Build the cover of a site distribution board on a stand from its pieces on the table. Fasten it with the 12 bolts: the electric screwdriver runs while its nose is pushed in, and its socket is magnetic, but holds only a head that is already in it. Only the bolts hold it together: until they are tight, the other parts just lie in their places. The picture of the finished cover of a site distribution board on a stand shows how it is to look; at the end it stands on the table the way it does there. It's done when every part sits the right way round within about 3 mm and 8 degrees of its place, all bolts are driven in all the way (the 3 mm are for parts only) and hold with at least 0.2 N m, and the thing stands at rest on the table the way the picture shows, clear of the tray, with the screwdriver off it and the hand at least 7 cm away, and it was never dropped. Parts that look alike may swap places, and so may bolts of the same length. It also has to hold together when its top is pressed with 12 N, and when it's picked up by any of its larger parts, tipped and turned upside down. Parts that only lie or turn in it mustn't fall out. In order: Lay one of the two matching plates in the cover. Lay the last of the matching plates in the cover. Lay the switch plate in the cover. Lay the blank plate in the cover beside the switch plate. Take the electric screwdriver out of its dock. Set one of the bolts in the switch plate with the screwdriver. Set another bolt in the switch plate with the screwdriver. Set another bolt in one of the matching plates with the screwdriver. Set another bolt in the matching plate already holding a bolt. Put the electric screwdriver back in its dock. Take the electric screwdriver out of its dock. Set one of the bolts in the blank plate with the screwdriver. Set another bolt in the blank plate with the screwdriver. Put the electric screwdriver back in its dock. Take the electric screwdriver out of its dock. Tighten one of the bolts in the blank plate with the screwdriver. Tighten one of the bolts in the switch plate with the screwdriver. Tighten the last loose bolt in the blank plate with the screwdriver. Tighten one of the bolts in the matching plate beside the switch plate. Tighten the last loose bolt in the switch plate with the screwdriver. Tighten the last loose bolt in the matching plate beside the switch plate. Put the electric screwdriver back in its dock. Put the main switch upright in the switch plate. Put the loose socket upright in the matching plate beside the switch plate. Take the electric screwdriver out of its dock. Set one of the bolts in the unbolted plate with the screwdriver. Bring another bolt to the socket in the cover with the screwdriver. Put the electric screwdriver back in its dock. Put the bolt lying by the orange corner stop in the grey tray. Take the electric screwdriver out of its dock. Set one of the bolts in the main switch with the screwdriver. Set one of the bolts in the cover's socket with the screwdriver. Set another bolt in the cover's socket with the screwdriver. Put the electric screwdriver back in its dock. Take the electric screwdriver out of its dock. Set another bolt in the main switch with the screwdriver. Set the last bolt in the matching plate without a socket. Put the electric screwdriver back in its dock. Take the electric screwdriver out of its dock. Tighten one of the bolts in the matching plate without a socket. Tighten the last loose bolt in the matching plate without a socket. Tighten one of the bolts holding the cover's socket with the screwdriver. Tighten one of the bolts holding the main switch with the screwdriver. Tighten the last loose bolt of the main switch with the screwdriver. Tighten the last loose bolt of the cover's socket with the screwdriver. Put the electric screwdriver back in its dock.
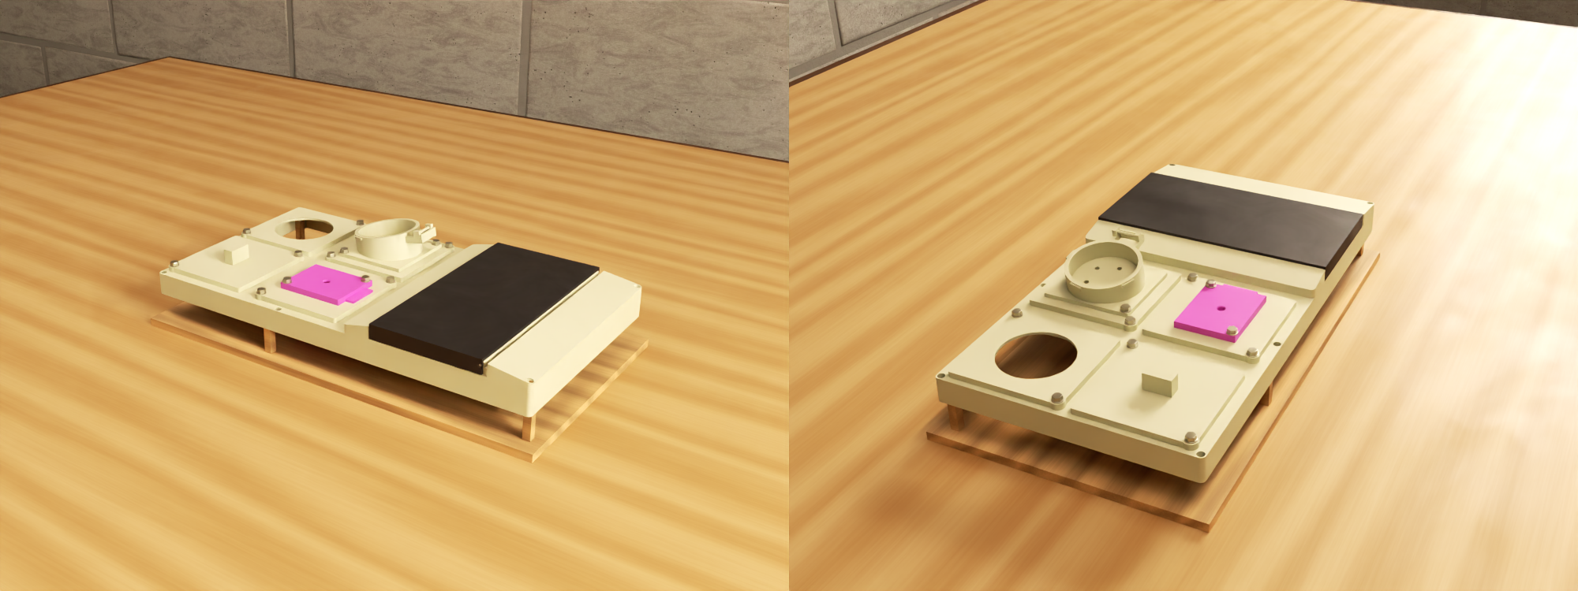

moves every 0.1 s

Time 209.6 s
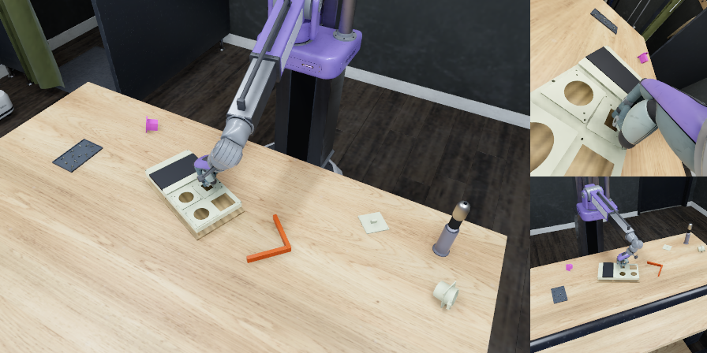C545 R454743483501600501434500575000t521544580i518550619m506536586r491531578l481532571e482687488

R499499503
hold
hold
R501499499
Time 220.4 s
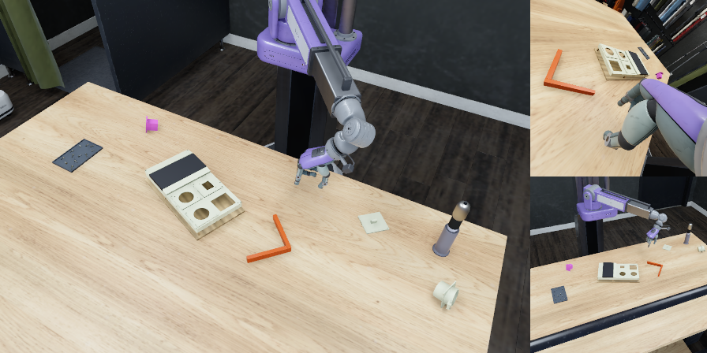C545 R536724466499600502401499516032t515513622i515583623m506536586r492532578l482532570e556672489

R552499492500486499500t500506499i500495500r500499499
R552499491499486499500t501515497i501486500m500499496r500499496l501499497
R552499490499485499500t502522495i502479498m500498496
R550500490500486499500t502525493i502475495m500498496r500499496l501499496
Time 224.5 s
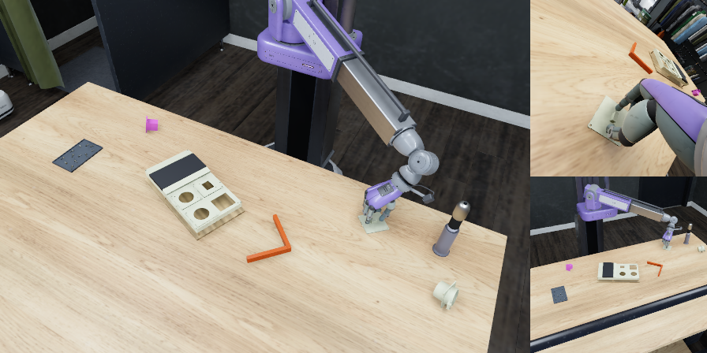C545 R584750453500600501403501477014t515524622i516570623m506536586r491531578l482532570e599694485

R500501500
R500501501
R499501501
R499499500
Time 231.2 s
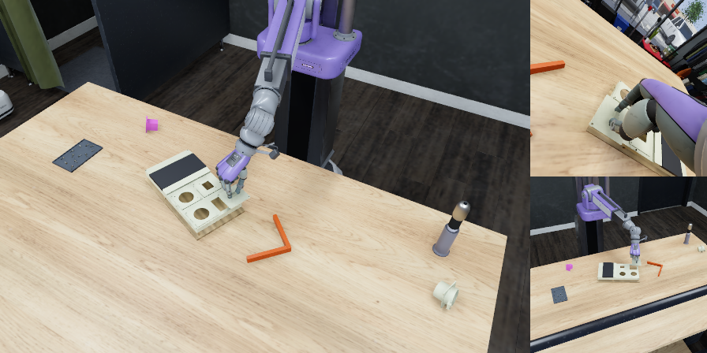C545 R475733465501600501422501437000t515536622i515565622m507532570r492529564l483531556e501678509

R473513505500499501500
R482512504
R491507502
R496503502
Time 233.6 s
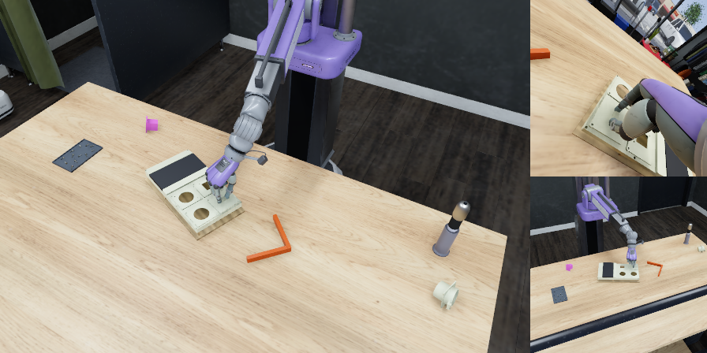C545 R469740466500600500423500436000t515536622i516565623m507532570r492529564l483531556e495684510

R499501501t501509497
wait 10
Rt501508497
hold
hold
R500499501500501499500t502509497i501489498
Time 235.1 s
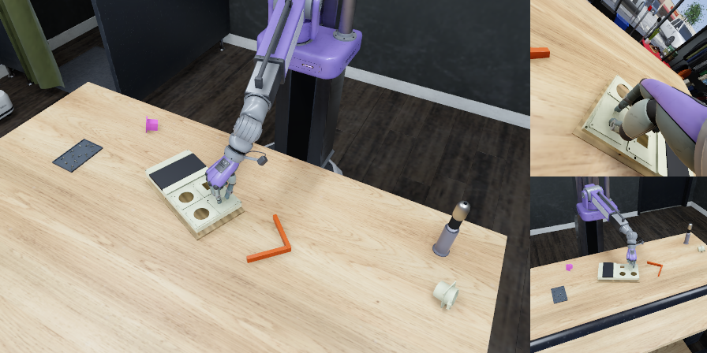C545 R469740466500600500423500437000t515536622i516564623m507532570r492529564l483531556e494684510

R500499501500502499500
R500498501500502500500
Rt501510497i501491498
R500499500499501500500t500513496i501490497
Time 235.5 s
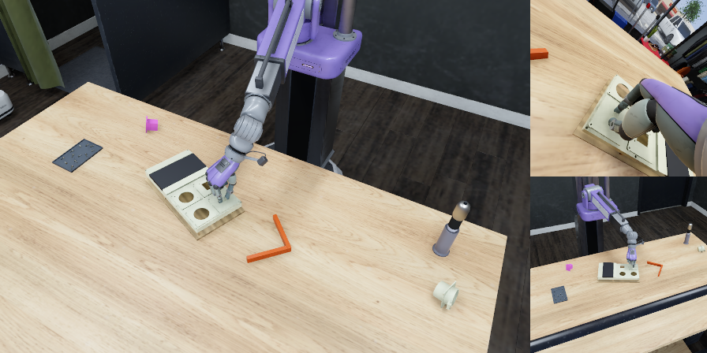C545 R469740466501600500421501438000t516536622i516561622m507532570r492529563l483531556e495684510

hold
R499499501500501500500
Ri502488497
Rt502511496
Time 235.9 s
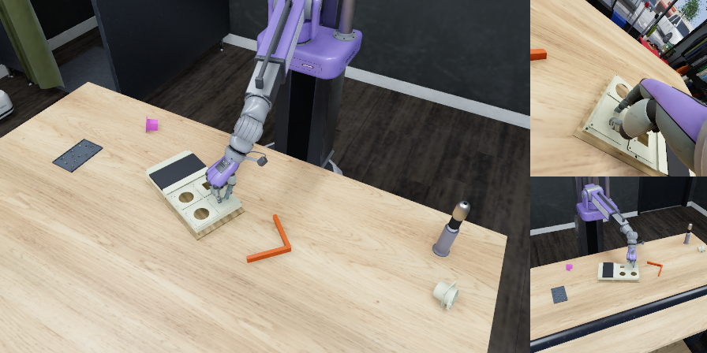C545 R469740466501600500420500439000t515538622i516562622m507532570r492529563l483531556e495684510

hold
hold
hold
hold
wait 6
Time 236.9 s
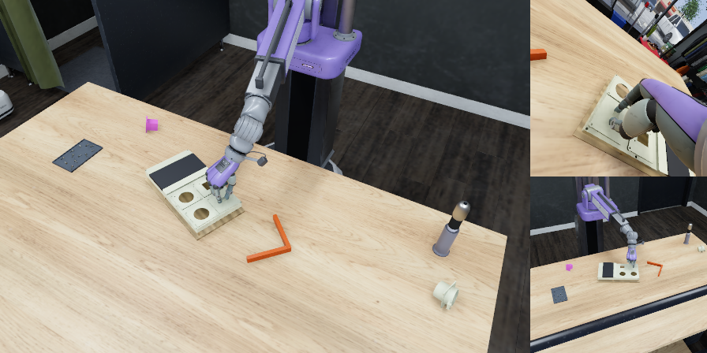C545 R469740466501600500421500439000t516538622i516562622m507532570r492529563l483531556e495684510

R500499501500499500500
R500499501500498500500
R500498501500498500500
hold
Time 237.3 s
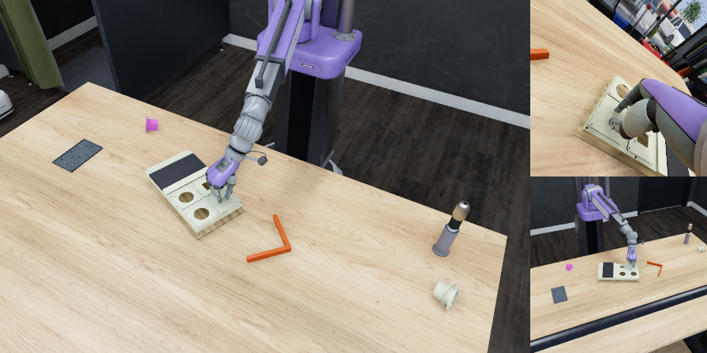C545 R469740466501600500422500438000t516538622i516562622m507532570r492529563l483531556e495684510

hold
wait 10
Rt501510497i501490498
Rt500504499i500496499r500500499
Rt500499500i501500500r500500501
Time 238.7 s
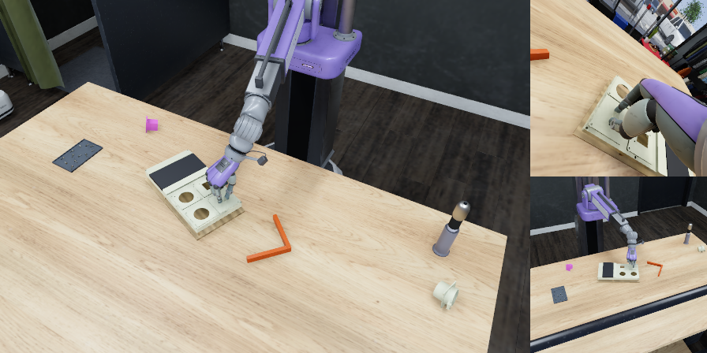C545 R469740466501600500422500438000t516537622i516563622m507532570r492529563l483531556e495684510

Ri500501500r499500500
Rt500499500r500500499
Ri500501500r500500499
Rt500498500i500502500
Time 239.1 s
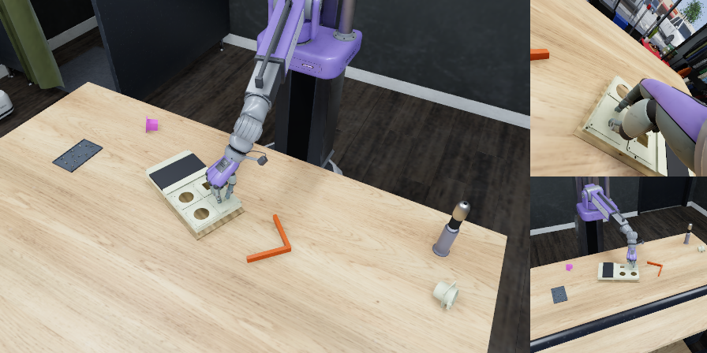C545 R469740466501600500422500438000t516535622i516565622m507532570r492529564l483531556e495684510

Rt500493499i500507500m500500503r500500503l500500502
Rt500489500i499509501m500502506r500499506l499500508
Rm500502509r500501510l499500507
Rm500502509r500502509l499501507
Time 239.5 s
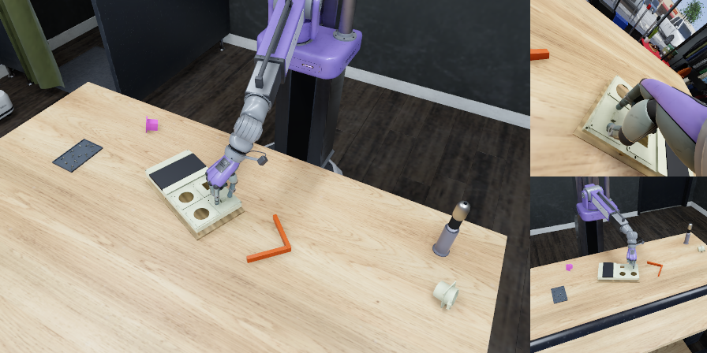C545 R469740466501600500422500438014t515525622i515574623m507534578r492529572l482531563e495684510

Ri500500499m499502508r499502507l500502507
Ri500499500m499502507l500501506
Ri500498500m500501503r500501502l500501504
Ri500498500m500501503r500501501
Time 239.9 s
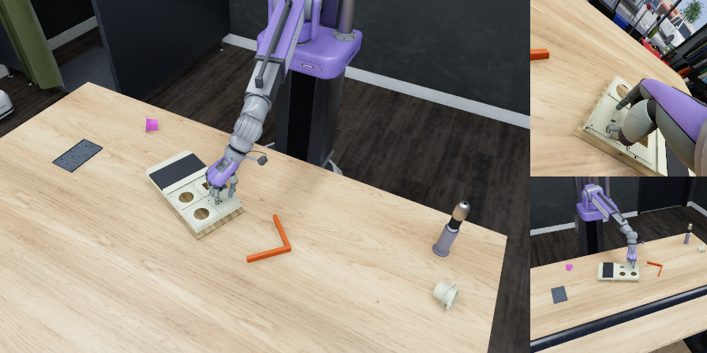C545 R469740466501600500422500438015t515524622i515572623m506536585r491531578l482532569e495684510

hold
Rl500500501
hold
Rl500500501
hold
R499498501
R500494501
R500489502
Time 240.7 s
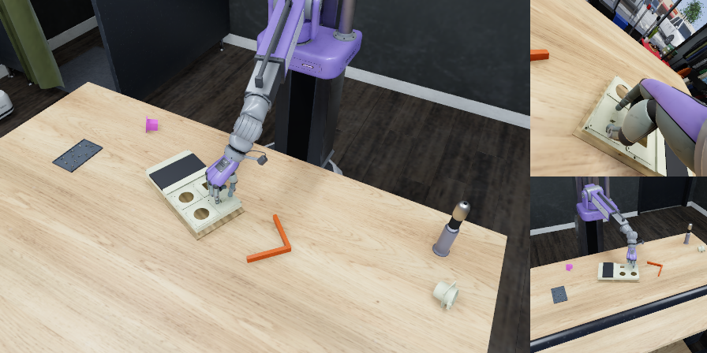C545 R469739466501600500422500438015t515524622i515571623m506536587r491532578l482532570e495683510

R501485502
R500484502
R499486501
R499491500
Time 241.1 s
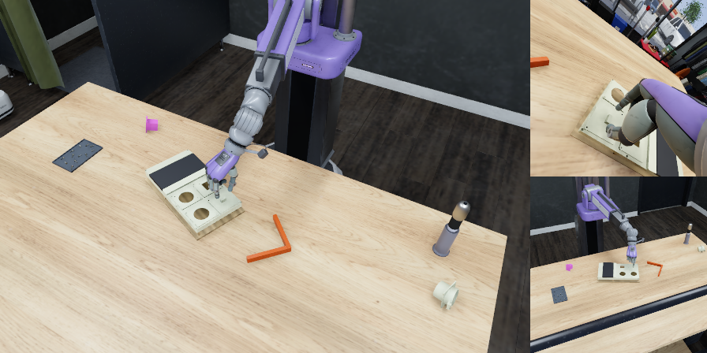C545 R469733466501600500422500437015t515524622i515571623m506536587r491532578l482532570e495678511

R499496500
hold
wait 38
Rt505502500i500502500m500501501
Rt527513498i501505498m499504507r499502504l500501502
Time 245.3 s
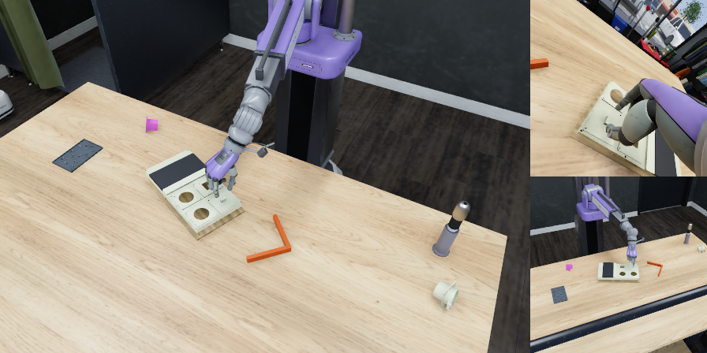C545 R469732466501600500422500437015t517524622i515571623m506537587r491532578l482532570e495677510

Rt546533487i503512494m498524522r498511516l497506510
Rt545551471i506514490m498542526r496532527l492519519
Rt521559459i505510491m499547518r496545526l487531522
Rt500542468i504506494m500531507r498536515l488532515
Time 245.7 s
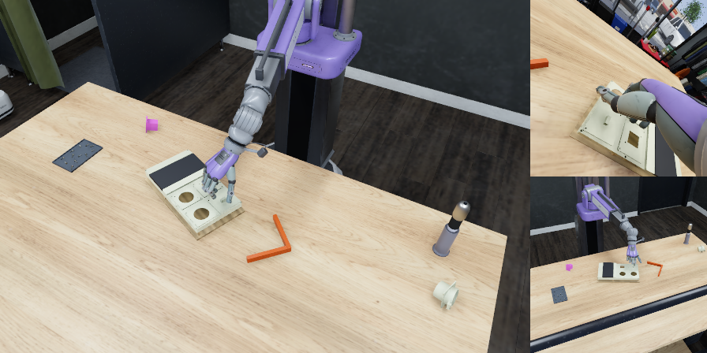C545 R469732466501600500422501437000t572574596i521585614m504576614r487561606l475551590e495677510

Rt495519485i503504496m501516502r499520505
Rt495506497r500512501l497512501
Rt499502499m500503500l499507500
R500497501i500500499r500505500
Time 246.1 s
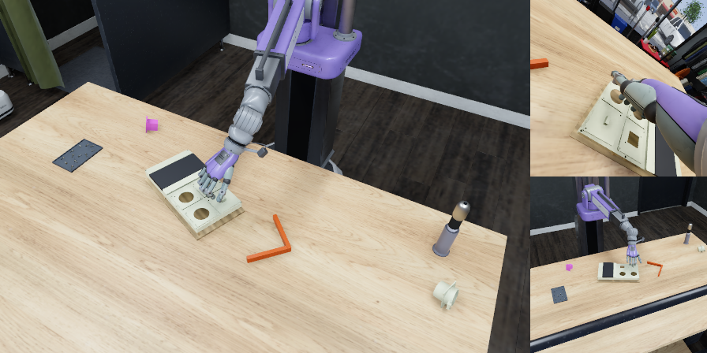C545 R469732466501600500422500437000t565595580i524589610m505592616r487585611l467574596e495677510

R500493502
R501487502l500501500
R502478500
R504469500
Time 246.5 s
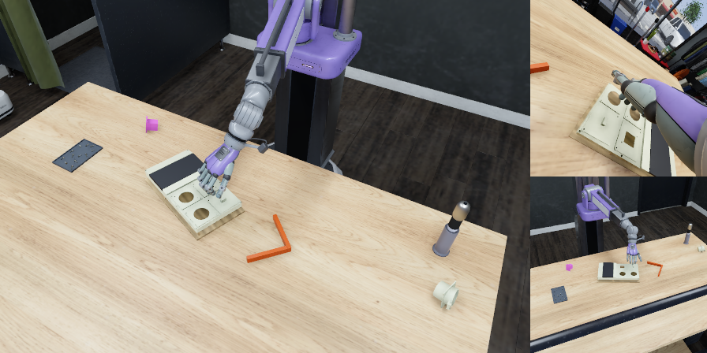C545 R470727466501600500422500437000t565596579i523588609m504593616r487587611l467576596e495673511

R506460500
R507454500
R506451500
R505451501
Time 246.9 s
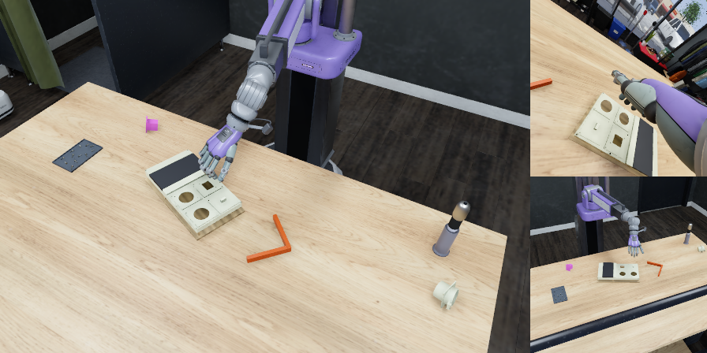C545 R472708465501600500422500437000t565596579i523588609m504593616r487587611l467576596e498658511

R505450501
R506451500500499500500
R509453500500498501500
R515460499500497502500
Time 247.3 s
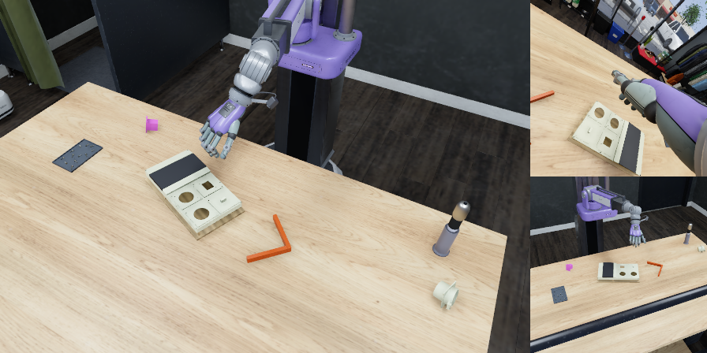C545 R475688465500600500423500436000t565596579i523588609m504593616r487587611l467576596e500641511

R524467497501495505500
R533477495502492507500
R541487494502490509500
R547494493502488511500
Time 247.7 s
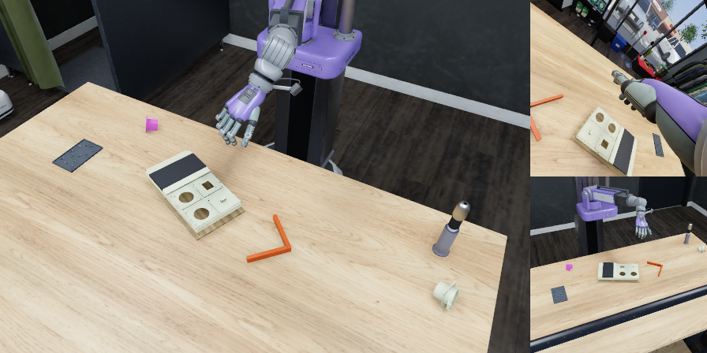C545 R488677463490599501430494428000t565596579i523588609m504593616r487587611l467576596e513634510

R550499493502487512500
R552501493502487513500
R553501495502486513500
R554500496502486512500
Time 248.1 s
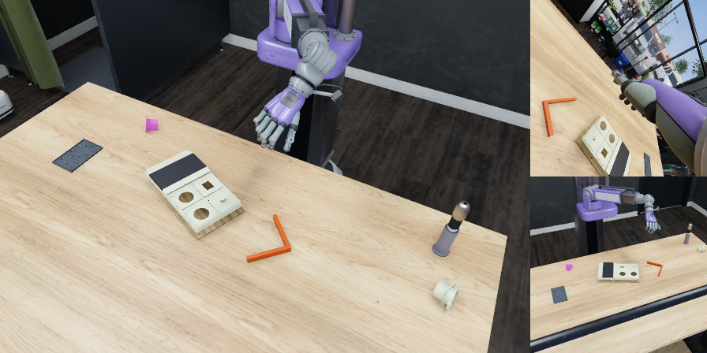C545 R510677459470596500448484416000t565596579i523588609m504593616r487587611l467576596e535637510

R553500495502486512500
R552499494502487512500
R552499494503487512500
R551500495503486512500
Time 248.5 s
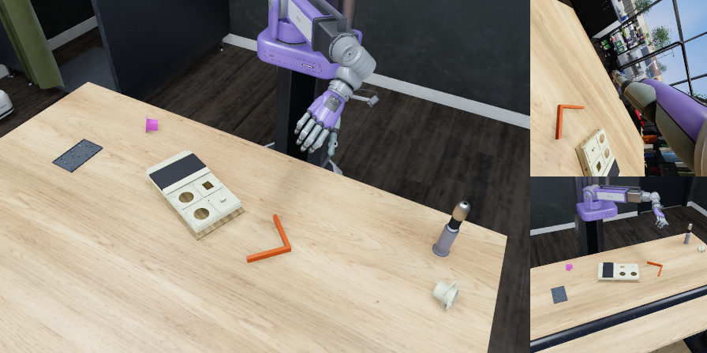C545 R532677457453588496469480407000t565596579i523588609m504593616r487587611l467576596e555640510

R550502494502486512500
R549502493502487512500
R550501493502487512500
R550501494502486512500
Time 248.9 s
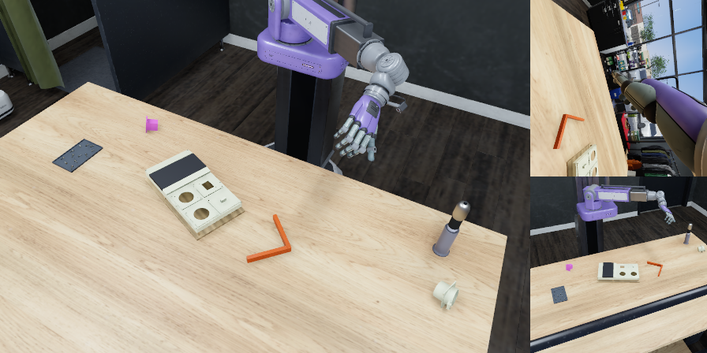C545 R553677453439578489492479402000t565596579i523588609m504593616r487587611l467576596e574644510

R550501494502486512500
R549501494502486512500
R549500494503486512500
R549499495503486513500
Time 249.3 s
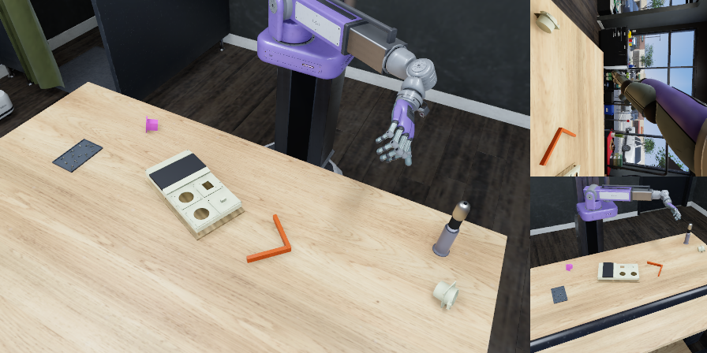C545 R575678450429566477516484403000t565596579i523588609m504593616r487587611l467576596e591648511

R551499496502486512500
R551500496502486512500
R550501496502487512500
R550502495502487512500
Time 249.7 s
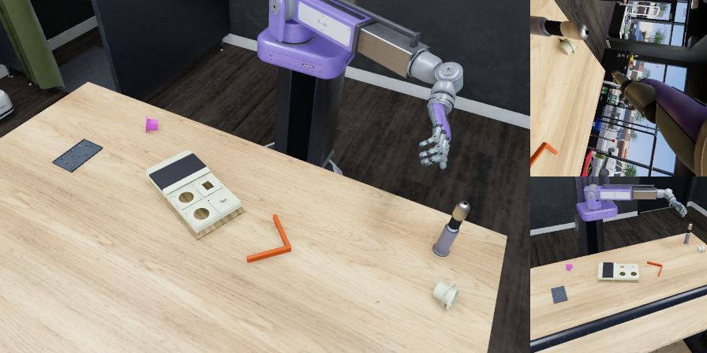C545 R597678447423553465537493408000t565596579i523588609m504593616r487587611l467576596e608651511

R549501494502486512500
R549500493502486512500
R550499493502486513500
R549501494502487512500
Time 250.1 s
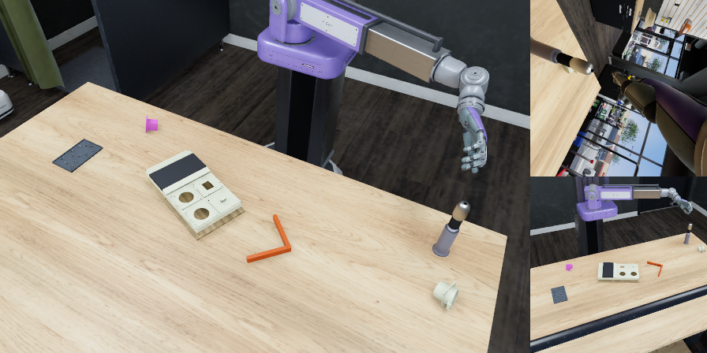C545 R618678443423540451555505417000t565596579i523588609m504593616r487587611l467576596e624653510

R547504495502489510500
R540506495502491507500
R533507496501493505500
R525507498500496503500
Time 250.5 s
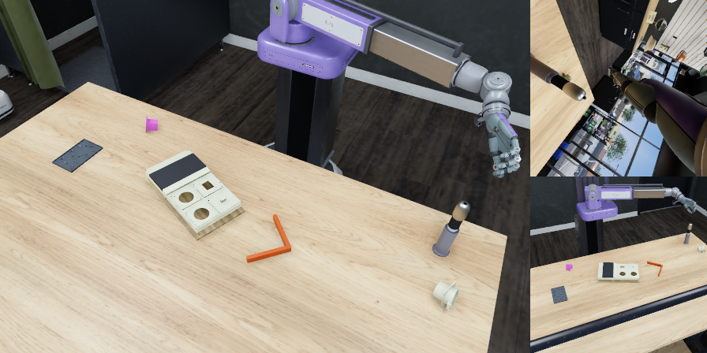C545 R637680441426532441565514425000t565596579i523588609m504593616r487587611l467576596e637656509

R516506499500498501500
R508504499
R502502500
hold
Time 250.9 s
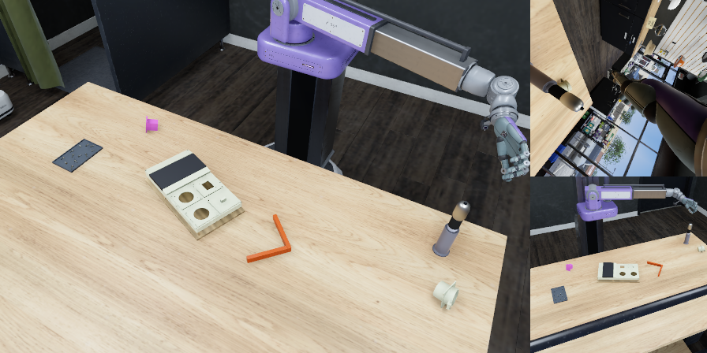C545 R642683440426531440566515426000t565596579i523588609m504593616r487587611l467576596e642658508

hold
hold
hold
R499502500
R499508500
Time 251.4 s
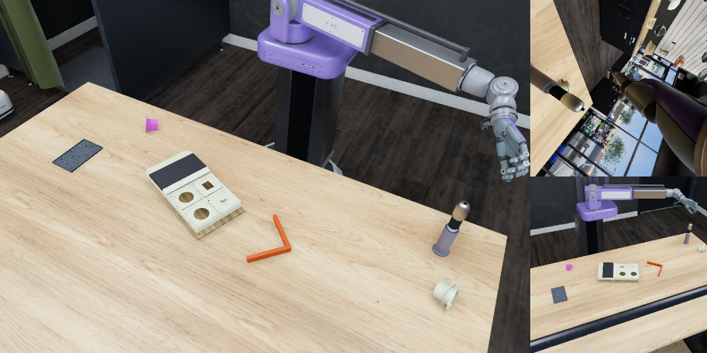C545 R642683440426531440566515426000t565596579i523588609m504593616r487587611l467576596e641659508

R499514500
R499521501
R499526501e502530499
R500529501e502534499
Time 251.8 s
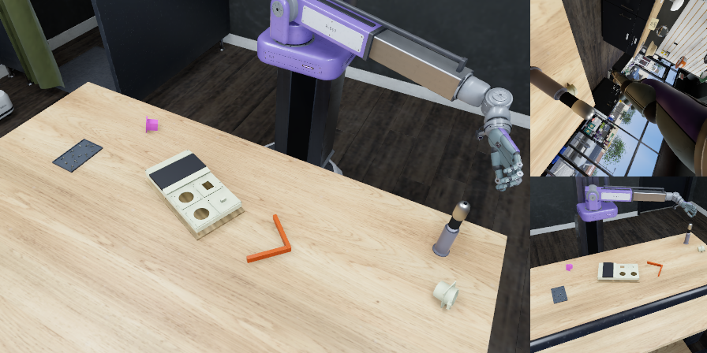C545 R641694440426531440566515426000t565596579i523588609m504593616r487587611l467576596e641667508

R500533500e501538499
R499533500e501539499
R499533500e501539499
R499531501e501539499
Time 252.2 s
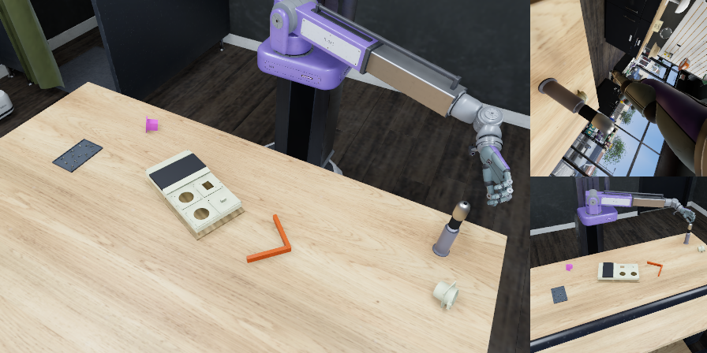C545 R641708440426531440566515426000t565596579i523588609m504593616r487587611l467576596e642681508

R499529501e501537499
R499526501e501534499
R499521500e501530499
R499516500e501524499
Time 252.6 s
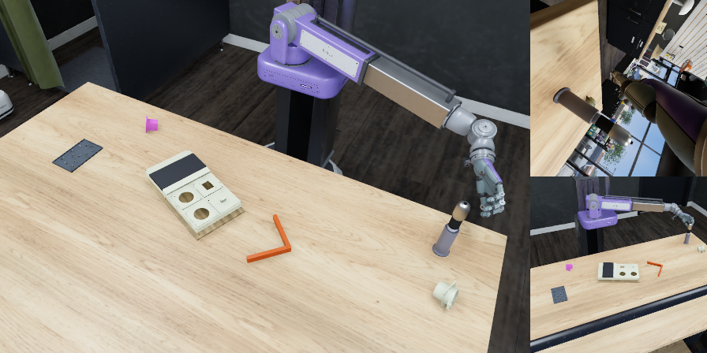C545 R641719440426531440566515426000t565596579i523588609m504593616r487587611l467576596e642693508

R499509500e501518499
Re501511499
Re501506499
hold
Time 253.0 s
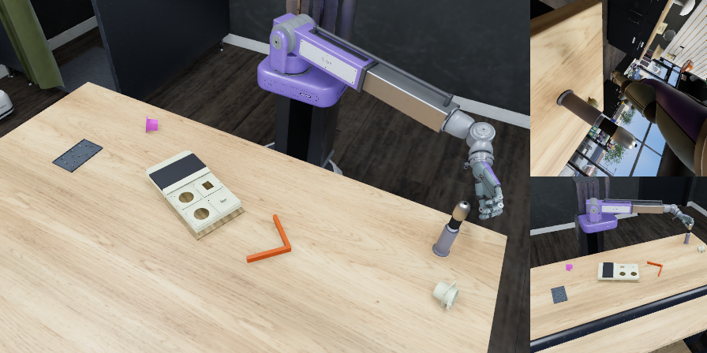C545 R641721440426531440566515426000t565596579i523588609m504593616r487587611l467576596e641696508

hold
hold
hold
R500500501
hold
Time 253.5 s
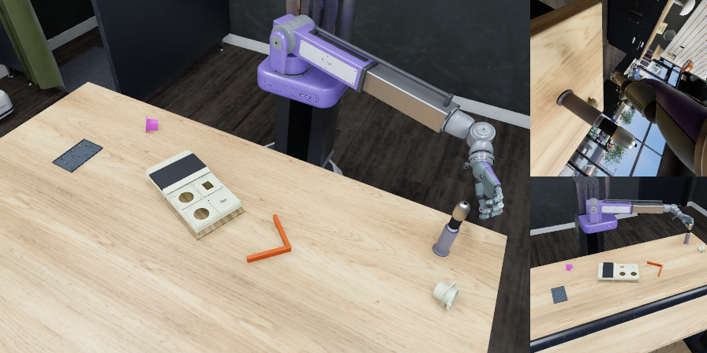C545 R642721440426531440566515426000t565596579i523588609m504593616r487587611l467576596e642696508

hold
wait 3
R497499499
R493499498
R488499495
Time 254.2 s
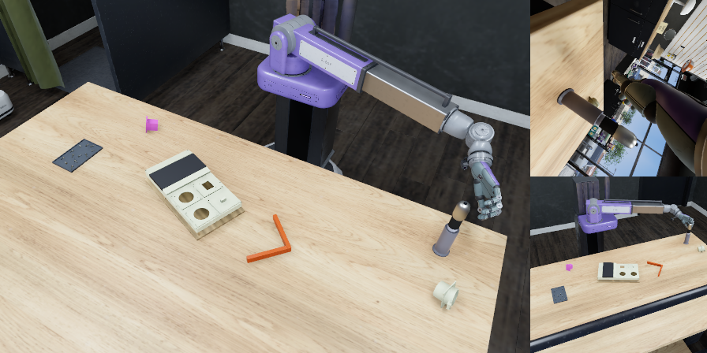C545 R640721440426531440566515426000t565596579i523588609m504593616r487587611l467576596e641696508

R481498491
R477498488
R477499486
R478500485
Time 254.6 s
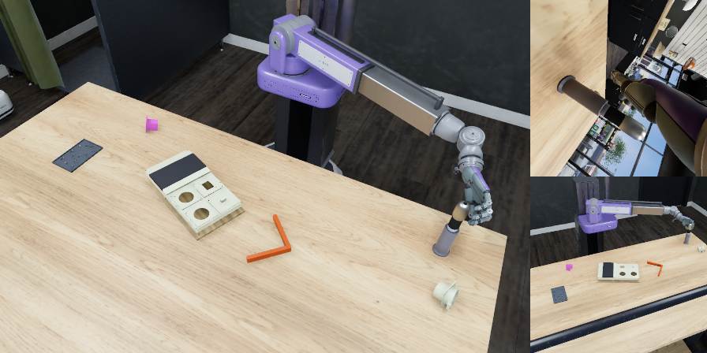C545 R631721434426531440566515426000t565596579i523588609m504593616r487587611l467576596e633696503

R481499485
R482498486
R484498487
R486499489
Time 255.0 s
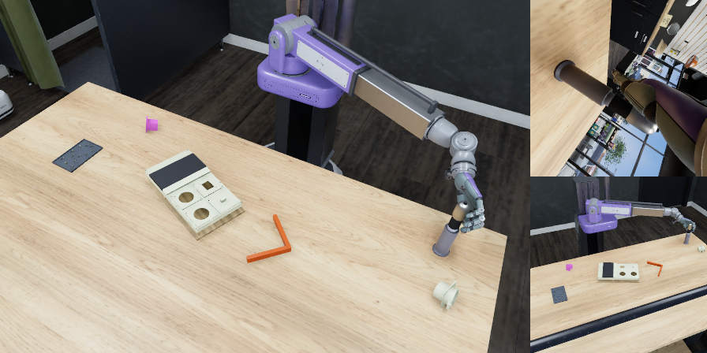C545 R624721428426531440566515426000t565596579i523588609m504593616r487587611l467576596e627696498

R490500491
R494500495
hold
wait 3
R499499500
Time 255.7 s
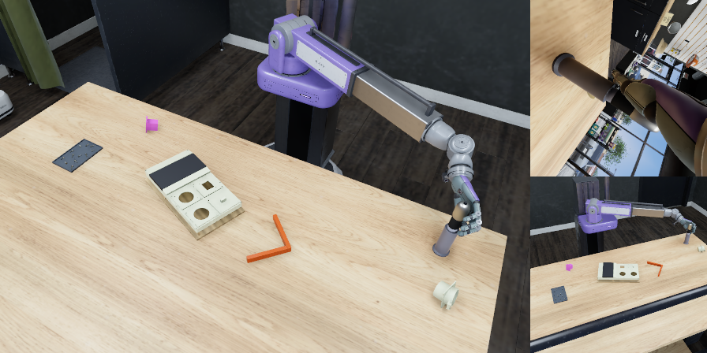C545 R622721426426531440566515426000t565596579i523588609m504593616r487587611l467576596e624696496

R498499499
R497499497
R496499497
R496499497
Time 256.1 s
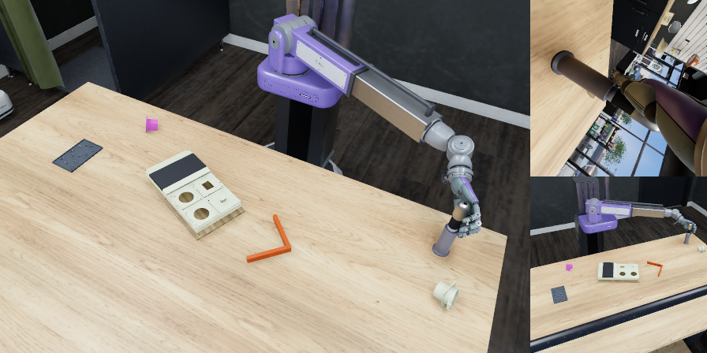C545 R621721425426531440566515426000t565596579i523588609m504593616r487587611l467576596e624696495

R496499497
R496499497t500499501
R499499501
Rt500498503
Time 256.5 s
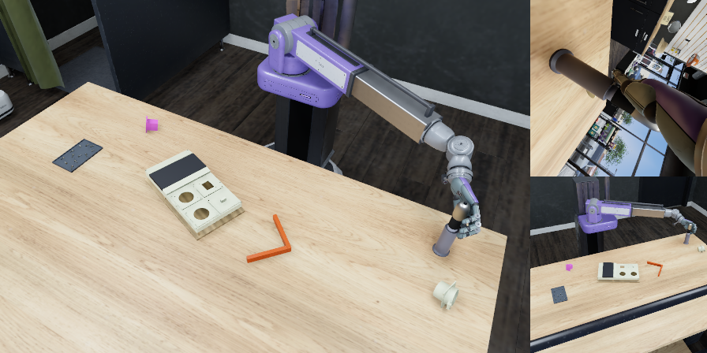C545 R621721424426532440566515426000t563597578i523588609m504593616r487587611l467576596e623696494

hold
Rt501498502
Rt501498502
Rt502497502
R498499501t502498501i500494500m500494499r500494499l501495499
Rt502499501i499485497m500483497r501484497l502487497
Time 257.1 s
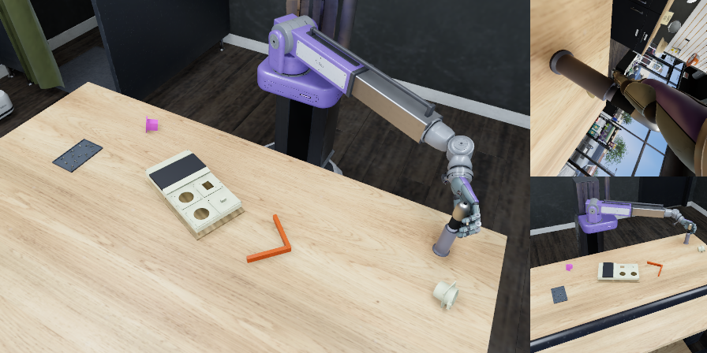C545 R621721424426532440566514426000t563597579i523585609m504589615r487583610l468573596e623696494

Ri499485497m500483497r501484497l502487497
Rt501499500i499486496m500484495r501485495l502488496
Ri499486494m500485493r501486494l502488495
Ri499487493m500486492r501487493l501489494
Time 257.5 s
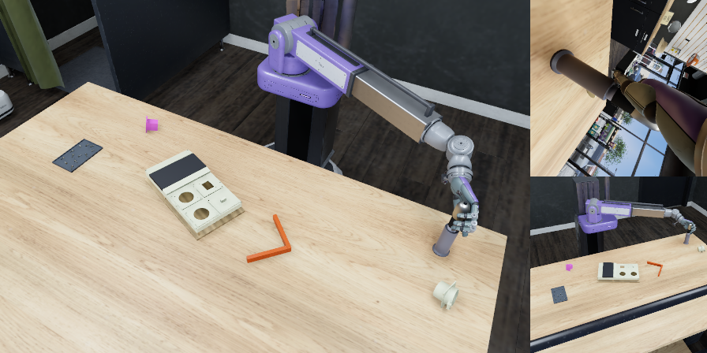C545 R621721425426531440566515426000t562597579i522565603m504566608r488562604l471556590e623696494

Ri500488492m500487492r501488492l501490493
Ri500501501m501487490r500489491l501491492
Rm501487489r500488490l501490491
R499500501m500487488r500488488l501490490
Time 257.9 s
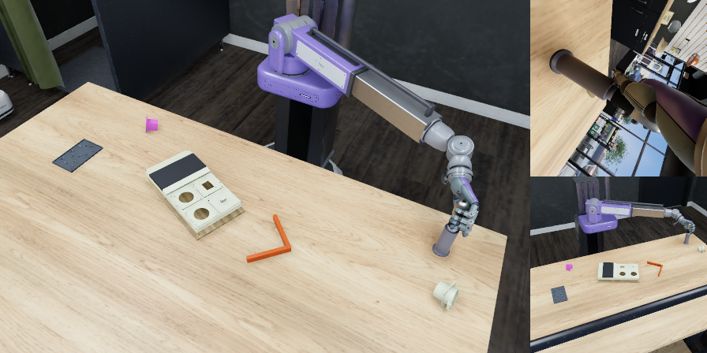C545 R620721424426532440566515426000t562597578i522563603m505549596r489547592l472544581e623696494

Rm500487486r501488487l500501501
R498500501i500499499m500495494r500495494l500501500
R498499501t502498502i500498499m499500500r500501500l501500500
Ri500497498m500500499r500500499l500500499
